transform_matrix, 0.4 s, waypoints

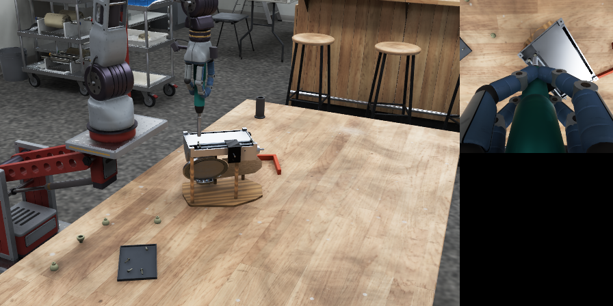R 702 -130 351, 0 0 -100, 0 100 0, 0, tips 20 -4 144, 18 8 145, -18 5 145, -18 -9 145. Base. Camera 1390 -1491 825, -36 84 -40, 91 41 2
matrix: -1.000 0.004 0.000 0.702 0.004 1.000 0.001 -0.130 0.000 0.001 -1.000 0.351; gripper: 0.000; thumb: 0.020 -0.004 0.144; index: 0.018 0.008 0.145; middle: -0.018 0.005 0.145; ring: -0.018 -0.009 0.145
base: 0.000 0.000 0.000

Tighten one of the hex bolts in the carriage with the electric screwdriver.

matrix: -1.000 0.004 0.001 0.700 0.004 1.000 0.002 -0.129 -0.001 0.002 -1.000 0.339; thumb: 0.018 0.014 0.133; index: 0.018 -0.023 0.124; middle: -0.018 -0.026 0.123; ring: -0.018 0.023 0.125
